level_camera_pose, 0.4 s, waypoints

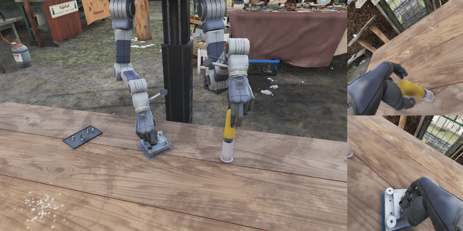R -96 628 791, 26 97 0, 0 0 -100, 0, tips 18 40 105, 19 54 107, 7 45 63, -10 43 56, -22 42 51. L 186 464 706, -2 100 -1, 0 1 100, 60, tips 15 -9 125, 24 -84 125, 6 -84 125, -10 -40 66, -21 -39 60. Base. Camera 662, -2 54 84, 100 4 0
R476657448526597500500500400000t500500500i500500500m500500500r500500500l500500500 L546616426498600499500501600060t500500500i500500500m500500500r500500500l500500500 B500500500

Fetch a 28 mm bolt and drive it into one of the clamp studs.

R476658448526597500500500400000t501504498i501495497 L546629426498600499500501600060l500500499
